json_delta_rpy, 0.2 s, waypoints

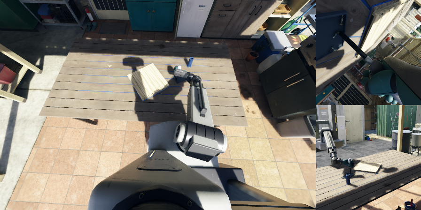R 684 25 125, 99 16 -5, -16 97 -18, 0, tips 35 65 102, 18 32 74, 5 29 74, -8 26 68, -20 28 68. Base. Camera 10 173 884, 36 1 -93, 3 -100 0

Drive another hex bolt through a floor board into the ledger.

{"arm": {"position": {"x": -1.4, "y": -2.5, "z": -0.1}, "rotation": {"roll": 0.0, "pitch": 0.3, "yaw": 0.0}, "thumb": {"thumb_x": -0.9, "thumb_y": 2.2, "thumb_z": -1.6}, "index": {"index_x": 1.3, "index_y": -0.1, "index_z": -0.5}, "middle": {"middle_x": 0.0, "middle_y": 0.0, "middle_z": -0.1}, "ring": {"ring_x": -1.0, "ring_y": 1.0, "ring_z": -13.0}, "little": {"little_x": 1.0, "little_y": 1.0, "little_z": -19.0}}, "base": {"forward": 0.1, "left": 0.1, "turn_left": 0.0}}
